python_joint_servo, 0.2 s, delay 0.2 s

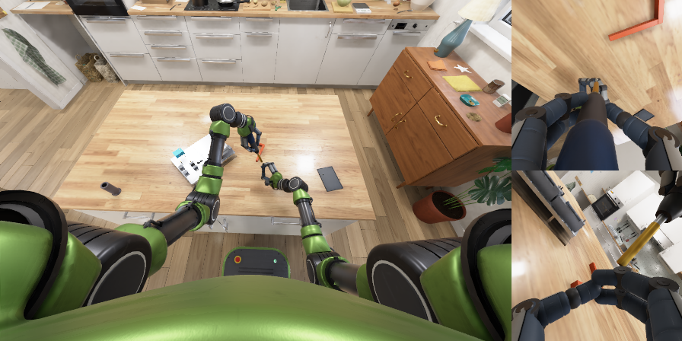R joints -7 -2 83 52 -57 -37, 584 -15 87, 78 62 -5, 34 -35 87, 0, tips 0 -4 128, 12 4 130, -12 3 130. L joints -9 25 92 37 -84 161, 610 28 226, -15 -31 -94, 74 -66 10, 19, tips 0 16 144, 12 -18 146, -12 -20 147. Torso joints 647. Base. Camera 101 2 876, 50 2 -87, 4 -100 0
right.servo_j([-0.119, -0.042, 1.455, 0.899, -0.987, -0.654])
right.gripper.move(0.000)
right.move_thumb(0.000, -0.004, 0.128)
right.move_index(0.012, 0.004, 0.130)
right.move_middle(-0.012, 0.003, 0.130)
left.servo_j([-0.148, 0.439, 1.609, 0.654, -1.466, 2.801])
left.gripper.move(0.019)
left.move_thumb(0.000, 0.016, 0.144)
left.move_index(0.012, -0.018, 0.146)
left.move_middle(-0.012, -0.020, 0.147)
torso.move(0.647)
base.move(0.000, 0.000, 0.000)

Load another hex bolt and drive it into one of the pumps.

right.move_thumb(0.000, -0.002, 0.126)
right.move_index(0.012, 0.001, 0.128)
right.move_middle(-0.012, 0.001, 0.129)
left.servo_j([-0.160, 0.419, 1.593, 0.633, -1.431, 2.806])
left.gripper.move(0.004)
left.move_thumb(0.000, -0.012, 0.130)
left.move_index(0.012, 0.005, 0.136)
left.move_middle(-0.012, 0.008, 0.134)
